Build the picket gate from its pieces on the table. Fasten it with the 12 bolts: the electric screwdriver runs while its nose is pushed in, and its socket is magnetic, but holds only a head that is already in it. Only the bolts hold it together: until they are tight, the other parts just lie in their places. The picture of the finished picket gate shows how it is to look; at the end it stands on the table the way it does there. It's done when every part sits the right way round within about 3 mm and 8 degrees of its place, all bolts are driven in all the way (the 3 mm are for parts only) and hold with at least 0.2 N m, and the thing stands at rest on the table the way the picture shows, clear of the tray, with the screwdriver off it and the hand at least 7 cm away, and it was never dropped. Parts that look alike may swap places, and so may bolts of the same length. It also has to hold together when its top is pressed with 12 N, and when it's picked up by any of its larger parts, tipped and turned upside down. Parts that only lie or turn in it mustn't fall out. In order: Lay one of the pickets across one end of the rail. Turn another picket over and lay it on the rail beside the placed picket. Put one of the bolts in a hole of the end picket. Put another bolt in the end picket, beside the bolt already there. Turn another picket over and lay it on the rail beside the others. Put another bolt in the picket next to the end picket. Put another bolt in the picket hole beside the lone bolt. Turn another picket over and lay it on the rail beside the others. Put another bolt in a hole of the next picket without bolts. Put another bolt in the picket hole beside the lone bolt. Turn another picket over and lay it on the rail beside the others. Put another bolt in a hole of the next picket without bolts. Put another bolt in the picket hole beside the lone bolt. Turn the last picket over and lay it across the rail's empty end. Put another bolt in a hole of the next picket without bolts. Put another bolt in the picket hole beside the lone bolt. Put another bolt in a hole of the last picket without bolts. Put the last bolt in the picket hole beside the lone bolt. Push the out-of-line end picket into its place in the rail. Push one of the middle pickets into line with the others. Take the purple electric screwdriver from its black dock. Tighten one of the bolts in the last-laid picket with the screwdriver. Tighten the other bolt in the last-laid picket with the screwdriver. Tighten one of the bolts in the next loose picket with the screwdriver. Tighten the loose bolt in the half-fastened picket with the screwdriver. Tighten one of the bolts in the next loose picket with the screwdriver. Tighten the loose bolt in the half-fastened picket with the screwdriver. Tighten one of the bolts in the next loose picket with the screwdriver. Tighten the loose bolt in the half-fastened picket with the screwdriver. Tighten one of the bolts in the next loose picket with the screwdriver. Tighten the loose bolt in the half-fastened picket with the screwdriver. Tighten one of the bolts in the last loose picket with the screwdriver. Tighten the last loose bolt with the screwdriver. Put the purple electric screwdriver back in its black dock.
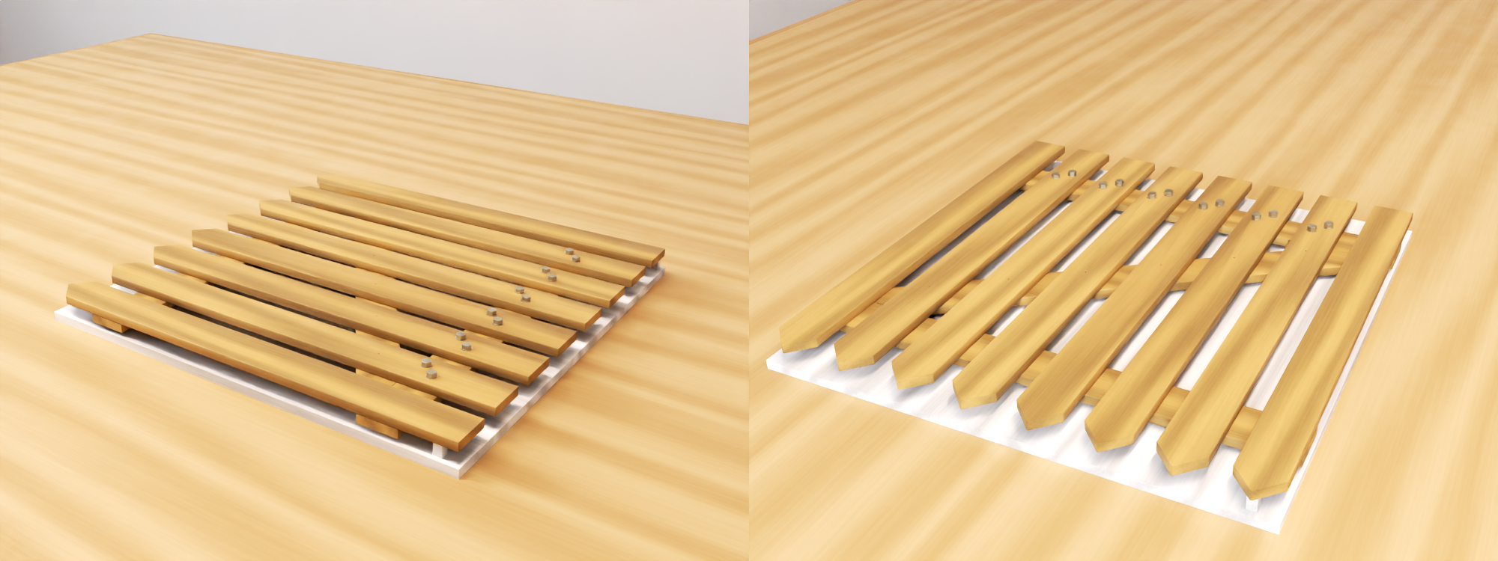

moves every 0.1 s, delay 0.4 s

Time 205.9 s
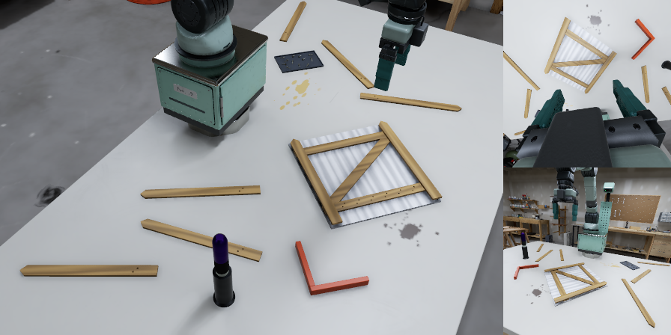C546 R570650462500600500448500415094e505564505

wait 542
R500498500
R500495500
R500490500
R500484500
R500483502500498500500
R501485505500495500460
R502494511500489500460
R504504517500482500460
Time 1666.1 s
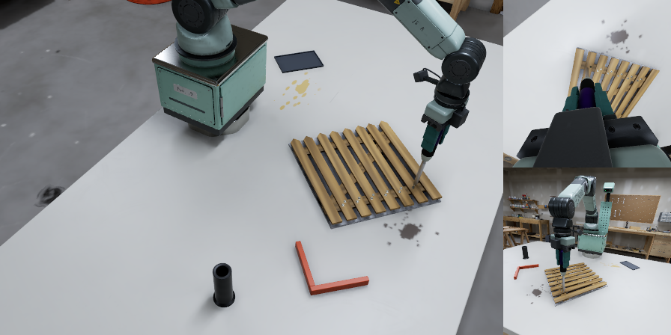C546 R603697459500600501425500434029e541601495

hold
hold
hold
hold
R500503500
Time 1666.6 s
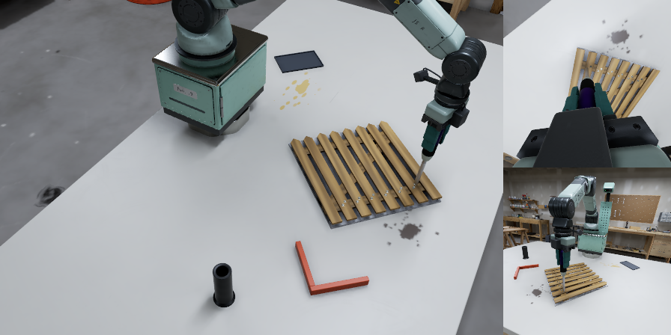C546 R604697459500600501425500434029e541601495

hold
R500503500
R500503501
hold
R500504500
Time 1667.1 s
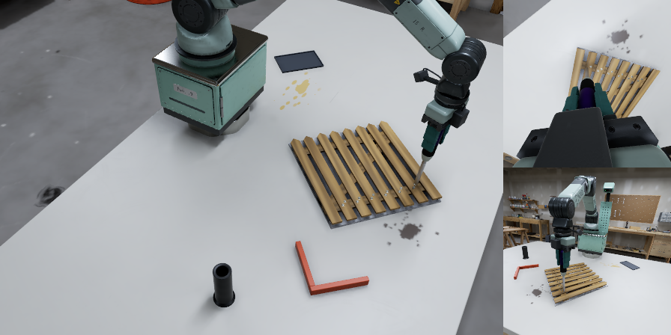C546 R604697459500600501425500434029e541601495

R499504500
hold
R499503500
hold
hold
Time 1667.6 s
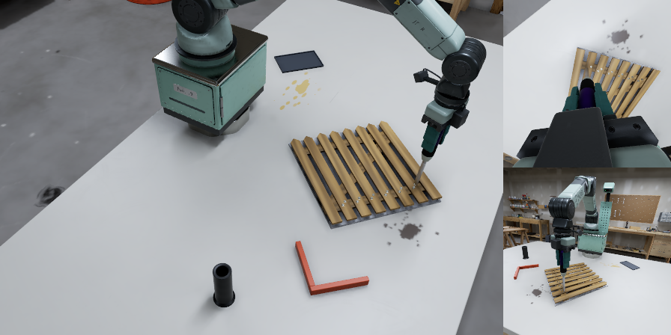C546 R604697459500600501425500434029e541601495

R500504502
hold
hold
hold
R500503500
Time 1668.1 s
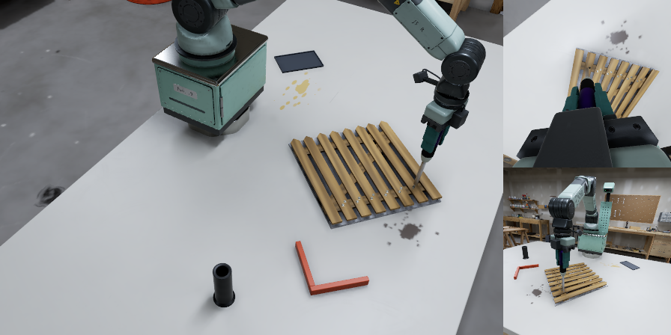C546 R603697459499600501425500434029e541601495

hold
R500504500
hold
hold
hold
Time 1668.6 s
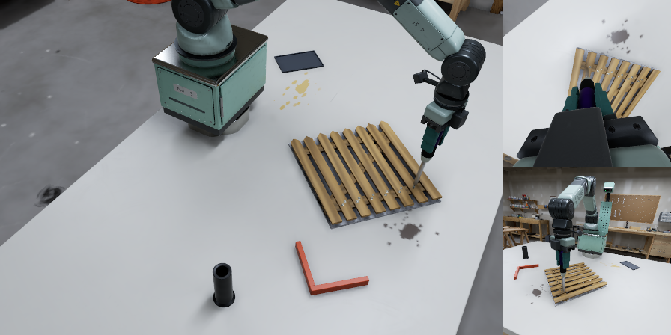C546 R603698459500600501425500434029e541601495

hold
hold
hold
hold
hold
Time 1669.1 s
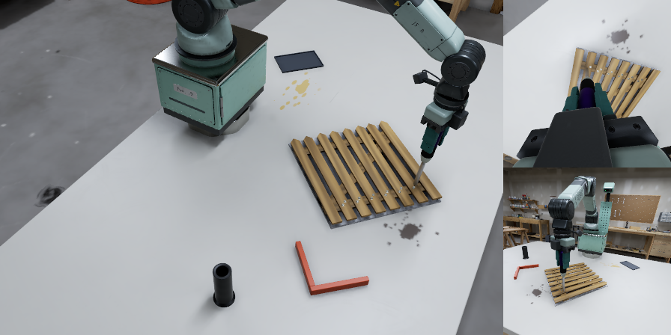C546 R603698459499600501425500434029e541602495

hold
hold
hold
R500504501
hold
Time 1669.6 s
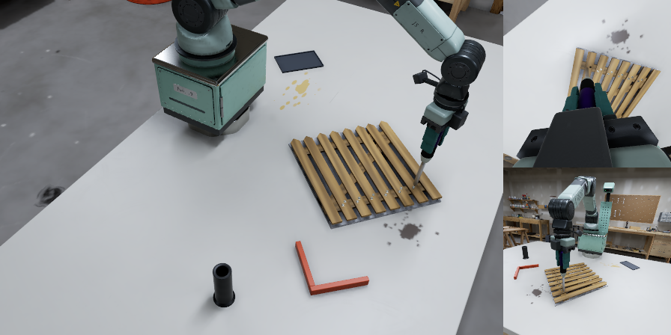C546 R603698459499600501425500434029e541602494

hold
R500503500
hold
hold
R500504500
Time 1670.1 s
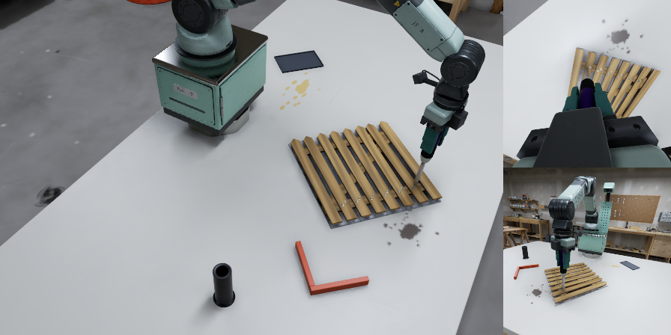C546 R603698459500600501425500434029e541602495

hold
hold
hold
hold
hold
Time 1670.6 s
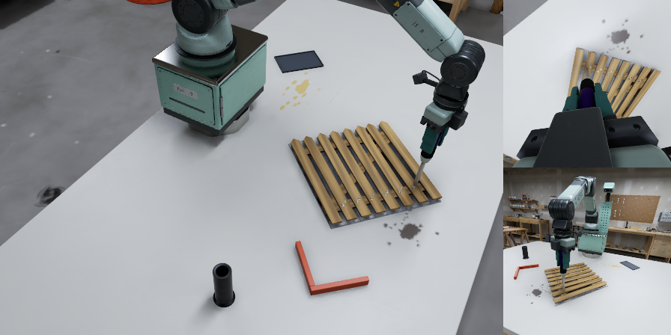C546 R603698459500600501425500434029e541602494

hold
hold
hold
hold
hold
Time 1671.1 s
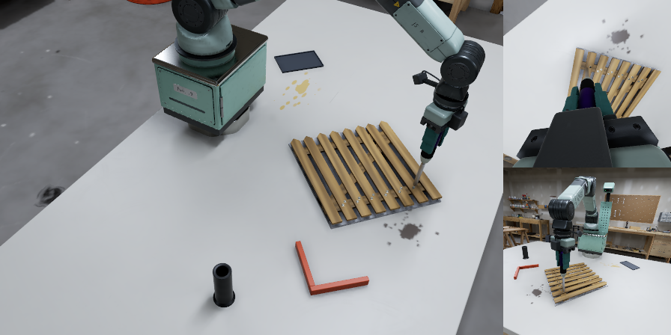C546 R603699459500600501425500434029e541602494

hold
hold
hold
hold
hold
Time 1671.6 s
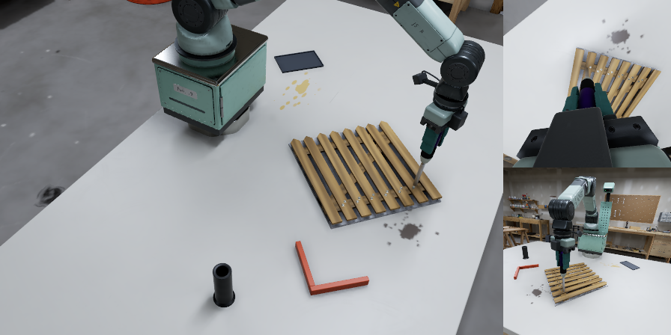C546 R603699459500600501425500434029e541602494

hold
hold
hold
hold
hold
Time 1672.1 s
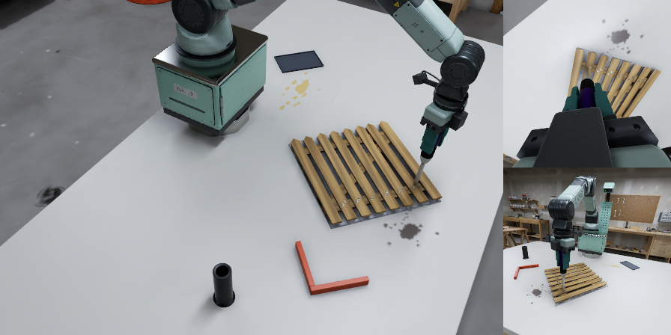C546 R603699459500600501425500434029e541602494

hold
hold
R500504500
R500505500
R500506500
